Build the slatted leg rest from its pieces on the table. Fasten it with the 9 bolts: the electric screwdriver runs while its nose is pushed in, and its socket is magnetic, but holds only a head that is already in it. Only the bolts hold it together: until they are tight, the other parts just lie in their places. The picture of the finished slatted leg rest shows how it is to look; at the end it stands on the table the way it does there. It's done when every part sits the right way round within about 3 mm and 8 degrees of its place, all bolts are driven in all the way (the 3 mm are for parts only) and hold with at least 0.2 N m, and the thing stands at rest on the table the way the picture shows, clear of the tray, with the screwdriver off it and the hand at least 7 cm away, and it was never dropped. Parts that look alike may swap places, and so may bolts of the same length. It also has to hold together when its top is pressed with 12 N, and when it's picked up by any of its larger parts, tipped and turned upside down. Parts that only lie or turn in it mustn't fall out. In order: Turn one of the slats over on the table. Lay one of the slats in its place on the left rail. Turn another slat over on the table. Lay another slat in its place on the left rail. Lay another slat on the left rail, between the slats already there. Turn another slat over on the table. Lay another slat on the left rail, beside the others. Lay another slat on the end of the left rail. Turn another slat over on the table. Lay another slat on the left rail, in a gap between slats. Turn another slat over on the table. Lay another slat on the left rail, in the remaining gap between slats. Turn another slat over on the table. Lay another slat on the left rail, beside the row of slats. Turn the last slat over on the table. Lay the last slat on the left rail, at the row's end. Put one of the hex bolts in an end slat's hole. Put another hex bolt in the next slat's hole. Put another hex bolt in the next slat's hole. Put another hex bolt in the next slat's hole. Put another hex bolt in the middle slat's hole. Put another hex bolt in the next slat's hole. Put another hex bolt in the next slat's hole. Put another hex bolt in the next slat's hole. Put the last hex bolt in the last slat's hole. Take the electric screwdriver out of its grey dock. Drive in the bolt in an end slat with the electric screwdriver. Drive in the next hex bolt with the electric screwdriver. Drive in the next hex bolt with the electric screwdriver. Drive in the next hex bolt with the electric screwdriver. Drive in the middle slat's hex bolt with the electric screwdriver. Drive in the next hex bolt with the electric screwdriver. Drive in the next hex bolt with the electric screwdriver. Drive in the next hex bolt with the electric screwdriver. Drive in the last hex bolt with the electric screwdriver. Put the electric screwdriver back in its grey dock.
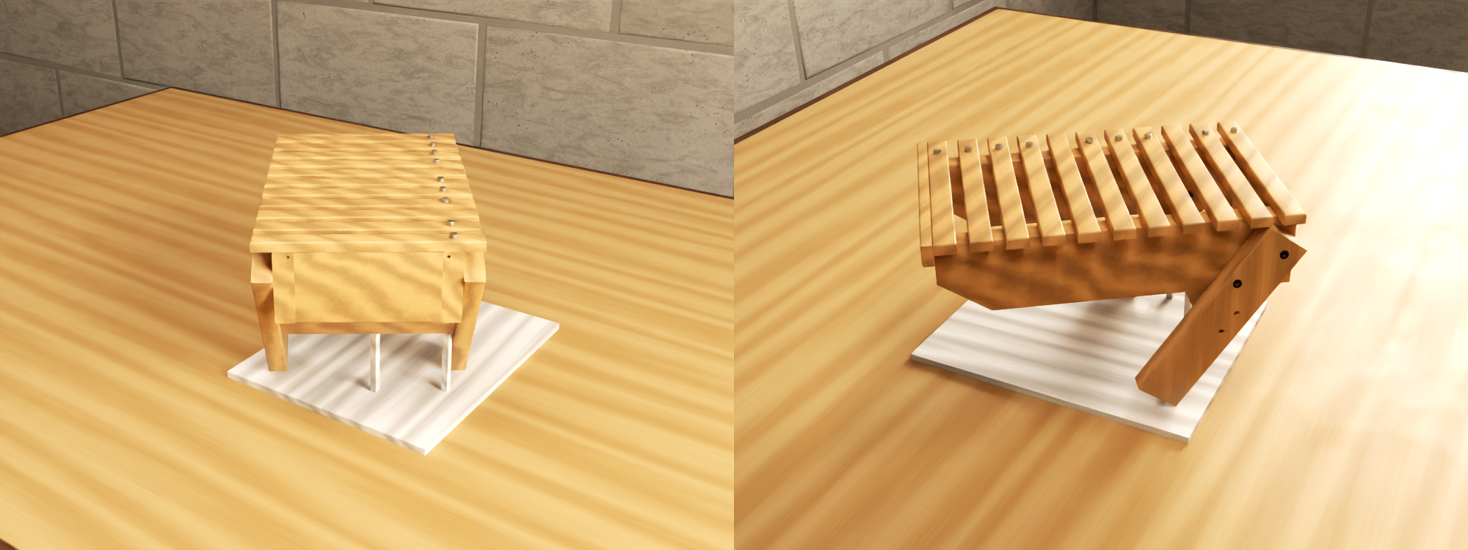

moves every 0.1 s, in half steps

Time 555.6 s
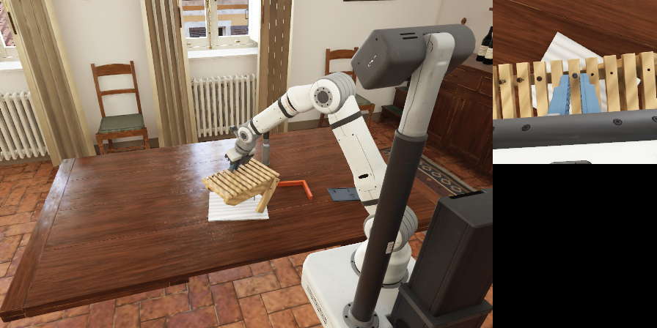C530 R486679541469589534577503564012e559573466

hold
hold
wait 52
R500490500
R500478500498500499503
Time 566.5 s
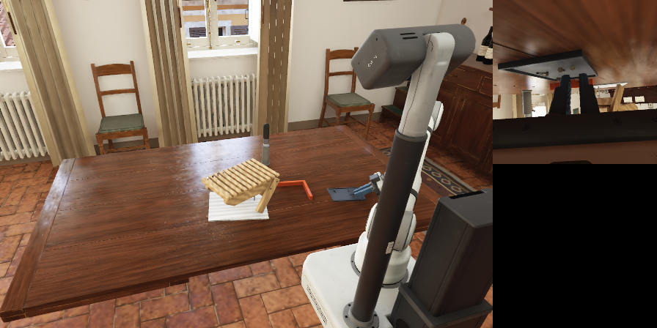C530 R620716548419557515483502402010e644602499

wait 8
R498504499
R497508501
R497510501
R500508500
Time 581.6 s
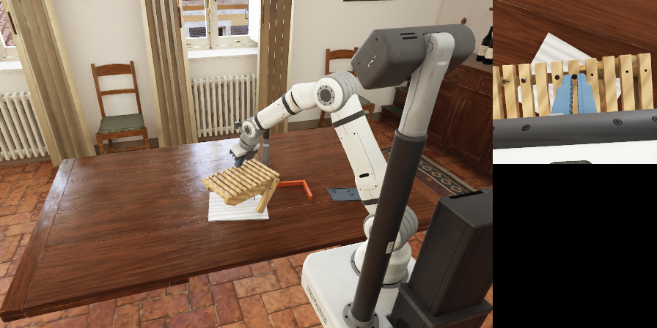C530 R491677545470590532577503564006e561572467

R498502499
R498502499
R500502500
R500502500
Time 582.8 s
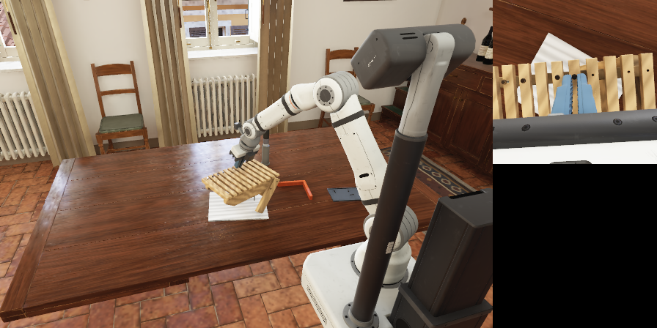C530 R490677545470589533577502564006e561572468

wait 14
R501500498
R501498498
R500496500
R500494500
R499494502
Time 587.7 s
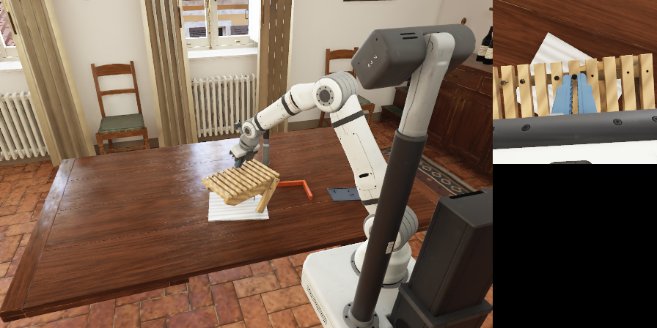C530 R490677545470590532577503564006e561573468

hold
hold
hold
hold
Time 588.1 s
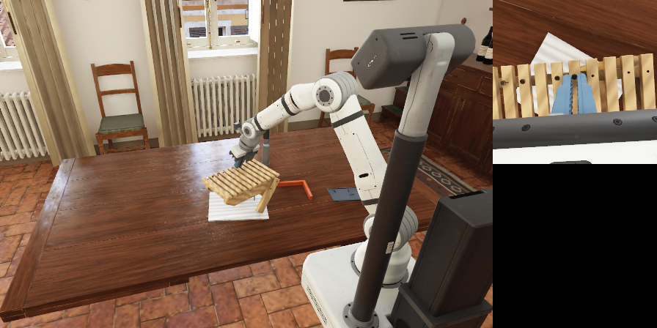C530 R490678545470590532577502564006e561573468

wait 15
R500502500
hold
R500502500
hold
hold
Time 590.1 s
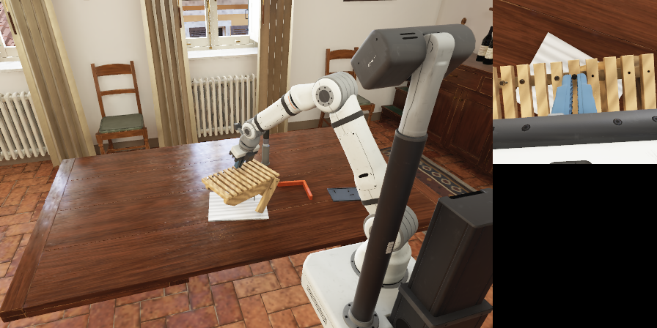C530 R490678545470590532577502564006e561573468

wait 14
R501502498
hold
R500502500
hold
R502502501
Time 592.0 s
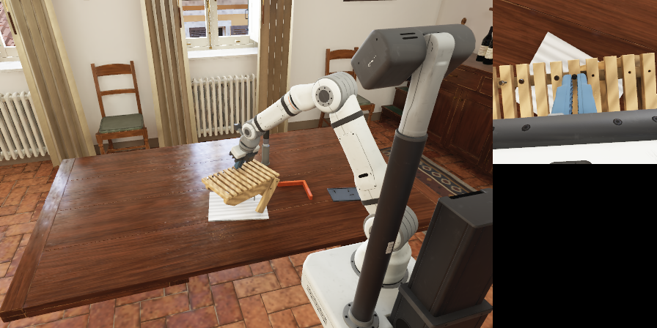C530 R490678545470590532577502564006e560573468

hold
R500502500
hold
R500502500
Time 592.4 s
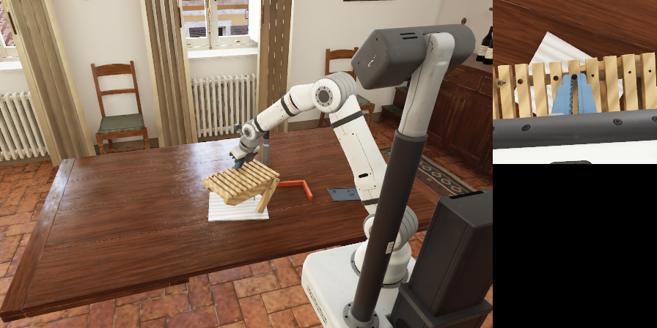C530 R490679545470590532577502564006e560573468

hold
hold
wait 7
R500500500500500500514
R500500500500500500506
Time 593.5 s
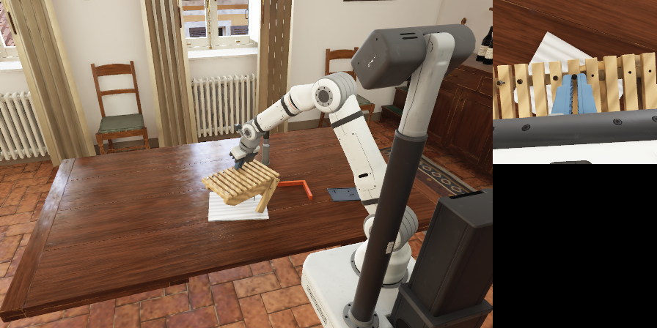C530 R491679545470590533577503564006e560573469

hold
hold
hold
hold
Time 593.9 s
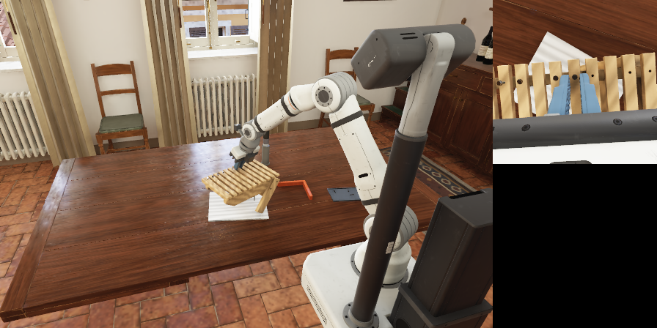C530 R491679545470590533577503564012e560573469

hold
hold
hold
hold
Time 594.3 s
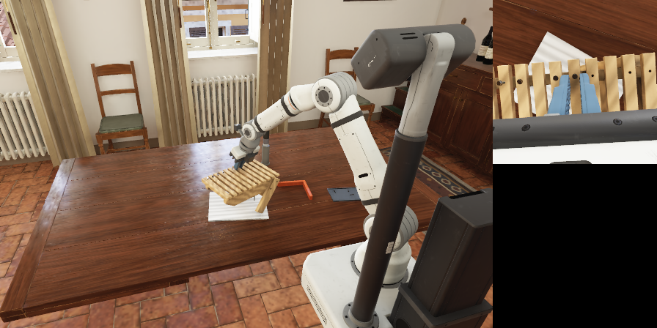C530 R491679545470590533577502564012e560573469

hold
hold
hold
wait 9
R500498500
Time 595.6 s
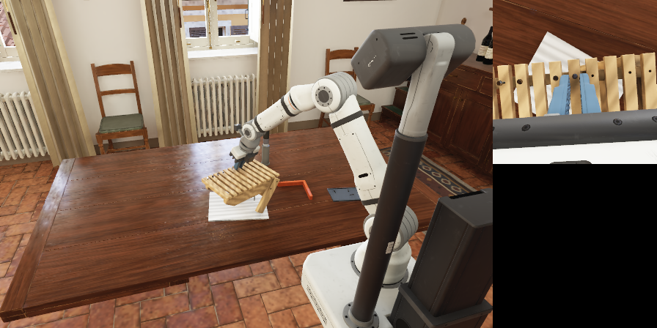C530 R491679545470590533577502564012e560573469

R500486500
R506474502498502499503
R523466508495510497500
R544470517490518493497
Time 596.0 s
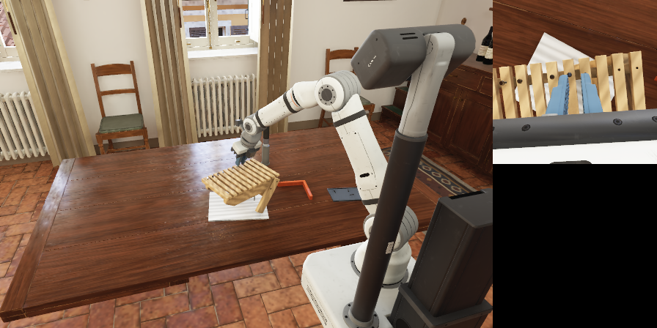C530 R494674546473591532580503560015e562572467

R558482525485526490500
R567494526483530489500
R573502525482530490500
R574502523482530490500
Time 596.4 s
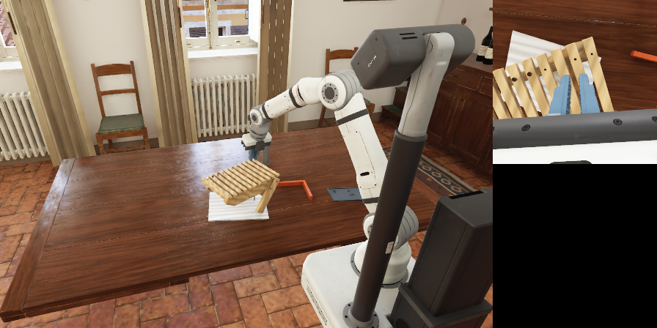C530 R508673552485596524591503542011e565572470

R574500523481532492500
R571498524480532494500
R570496521480532494500
R573496518480530494500
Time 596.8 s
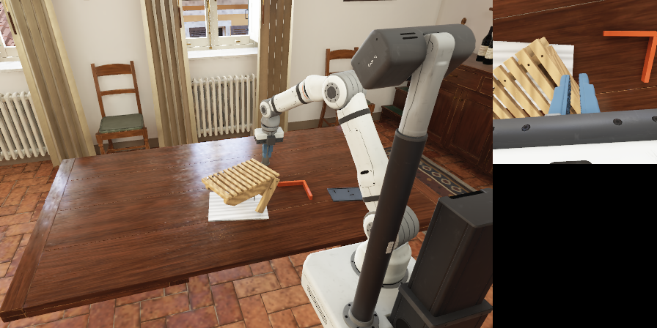C530 R524672557495599512598503519011e569573476

R572498515481530497500
R571498512479532498500
R569498508478532500500
R567496504480530501500
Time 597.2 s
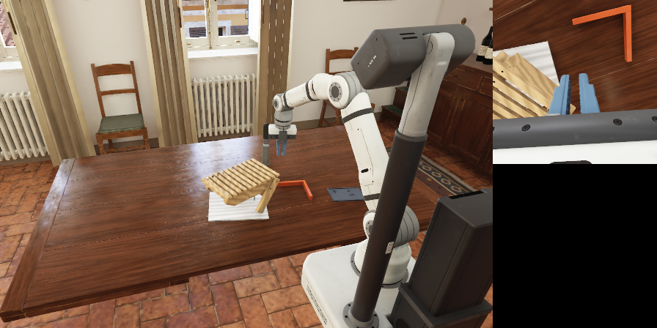C530 R539672559496600498600504496011e574575481

R567498502480530501500
R565498500480530501500
R564500502481532504500
R563498504479532505500
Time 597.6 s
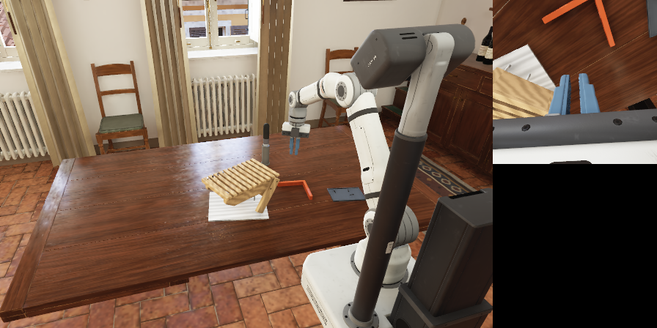C530 R553672559492599485596503472011e581576486

R564498502479530505500
R563498499481530507500
R563500499483530508500
R563504499482530509500
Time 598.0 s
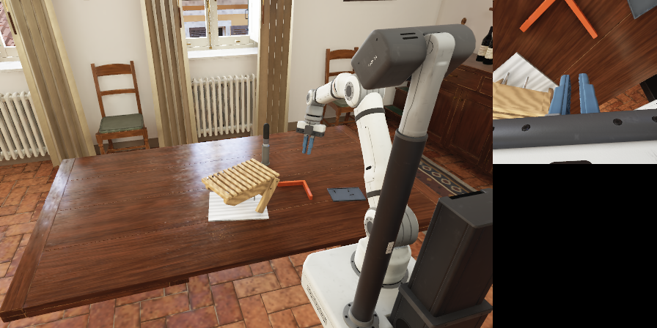C530 R566671560482595474587503451011e588578490

R560508500482530512500
R560510500484532513500
R563512497485532512500
R561516495485530512500
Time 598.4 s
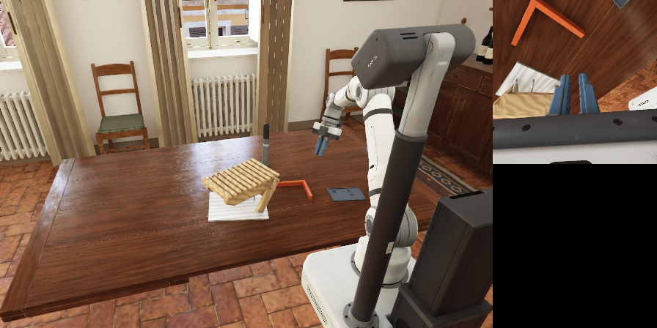C530 R579674559467589469573503432011e598581494

R559522494485530514500
R561528495485530514500
R562538494487530515500
R559546494489532517500
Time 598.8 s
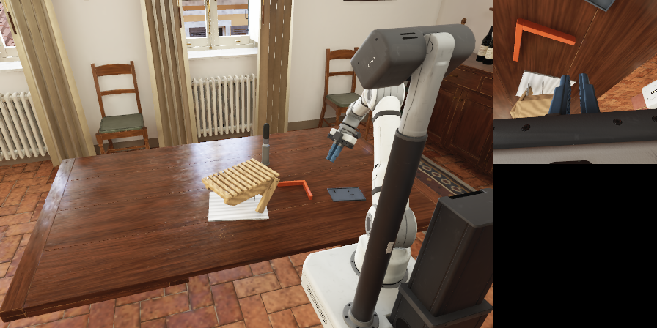C530 R592681558450581470556503417011e608584497

R557550490489532517500
R556552489490530518500
R552560487492530519500
R553566485492532519500
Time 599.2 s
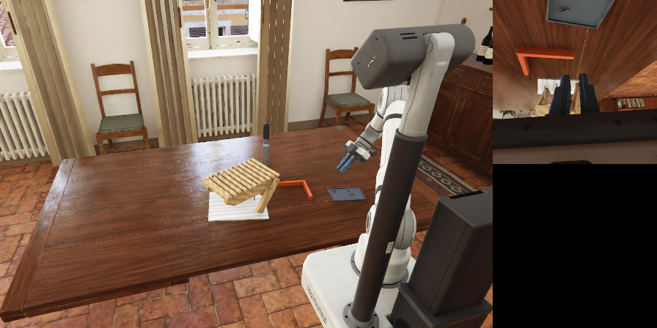C530 R603693556434571477535503406011e620590500

R556568482493532517500
R556566482495530518500
R553560485497528519500
R549556492499526516500
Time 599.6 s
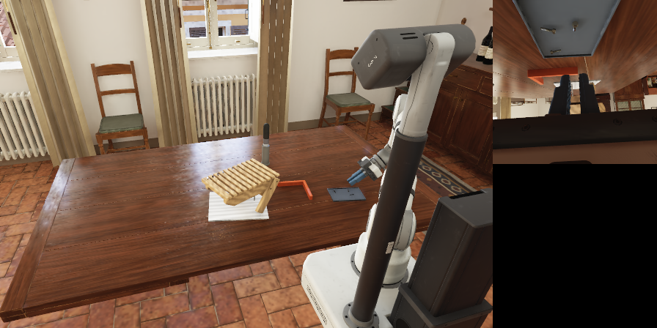C530 R615706553421561491513503401011e634599503

R537552496499520512500
R523548498498512506500
R509536501
R504524501500502500500
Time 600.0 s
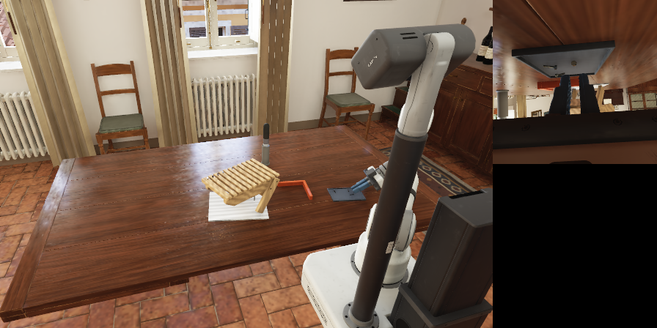C530 R619715553418557497506502400011e641607504

hold
hold
hold
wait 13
R500502500
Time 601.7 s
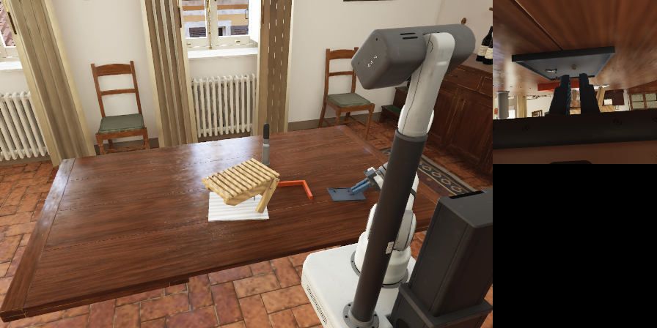C530 R619716553418557497505502400011e641608505

R500506500
R500510500
R498510499
R498508499
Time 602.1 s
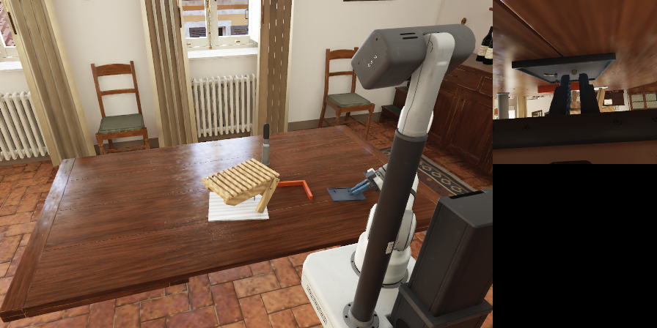C530 R619718553418557497505502400011e642609505

R500506500
R502506501
hold
R501504498
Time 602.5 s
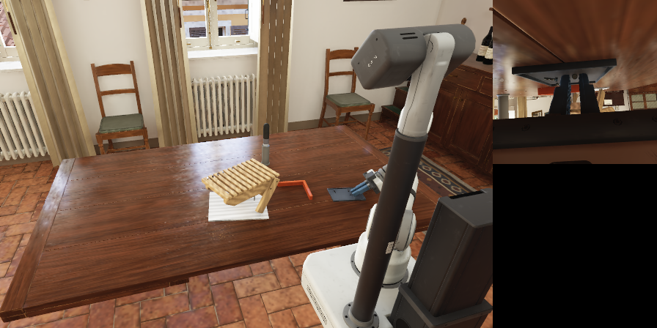C530 R619719553418557497505502400011e642610506

R498504499
R500500500
hold
hold
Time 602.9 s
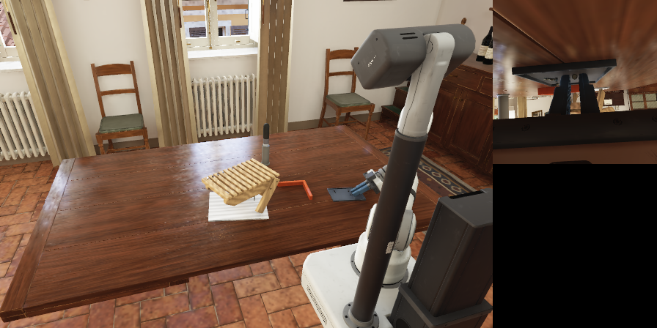C530 R619719553418557497505502400011e642610506

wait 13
R498500499500500500490
hold
hold
hold
hold
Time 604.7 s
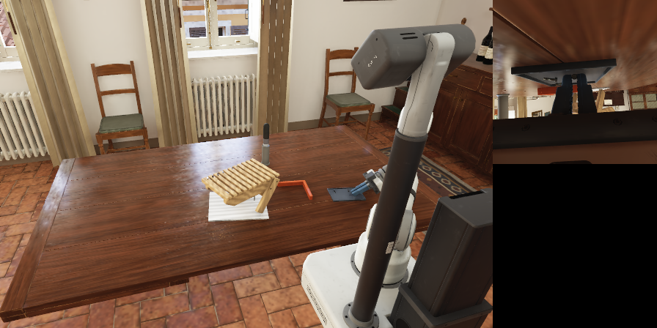C530 R619719553418557497505502400006e642610506

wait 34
R500492500
R500482500
R493462503501494498500
R481442507500488493500
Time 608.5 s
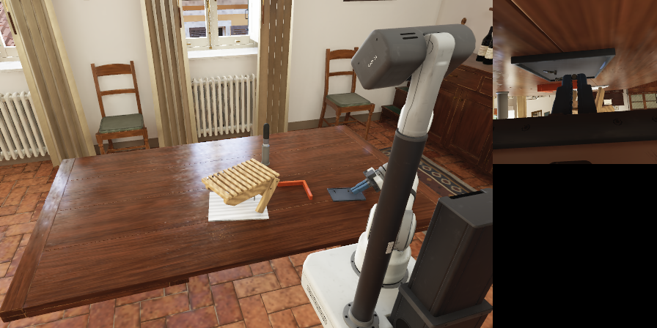C530 R619715553418557496507503400006e641608505

R466428511502480487500
R453422512504472483500
R449420514503470481500
R449422514503468481500
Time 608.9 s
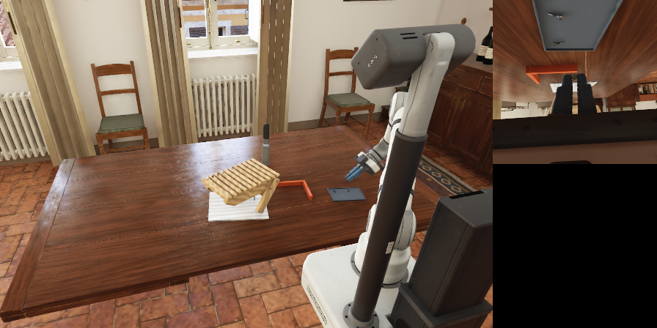C530 R610699555428567483525503403006e629596502

R449424514506468480500
R446426512508468481500
R444428511510468482500
R442434511510468482500
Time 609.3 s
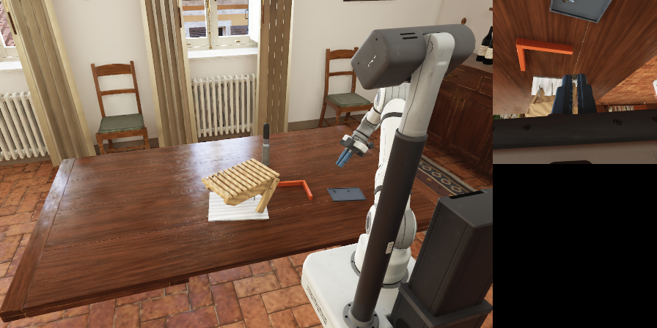C530 R599684558443578472547503412006e616587498

R442442511510470482500
R441452508511470483500
R443460505512468486500
R445468504513468487500
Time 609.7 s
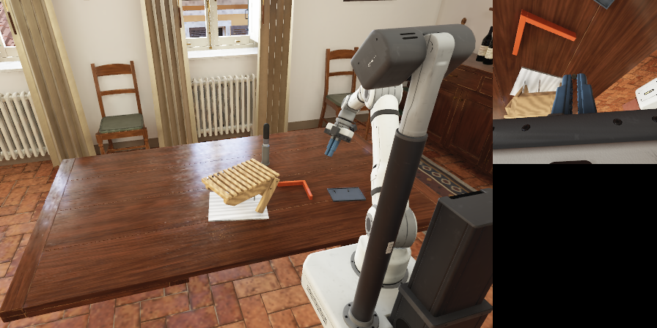C530 R586673560461586468567503425006e604582495

R443476502515470486500
R442480504515470486500
R440484503516468487500
R440490503517468490500
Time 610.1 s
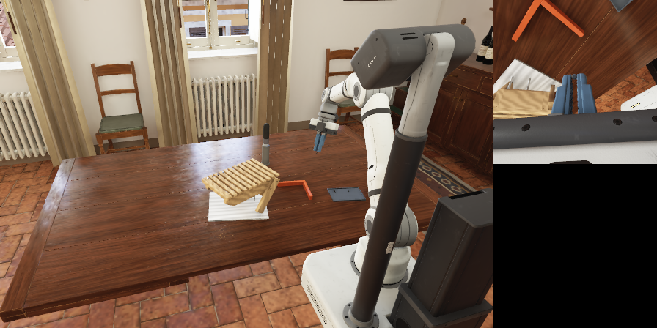C530 R574669560477593470582502443006e594579492

R441492501518470491500
R440496503518470491500
R437500501518468491500
R438502499519468493500
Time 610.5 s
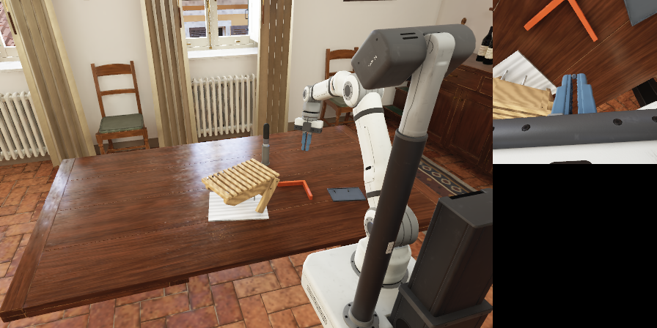C530 R561668561490597479593502464006e586577488

R438500499521470495500
R437498501521470495500
R432500500521468495500
R431502499521468497500
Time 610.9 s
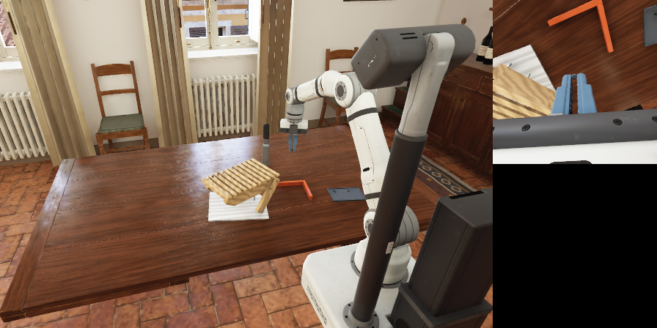C530 R547668561497600492599502487006e578576484

R433500496520470499500
R435500492520470499500
R436502491521468502500
R436502491521468502500
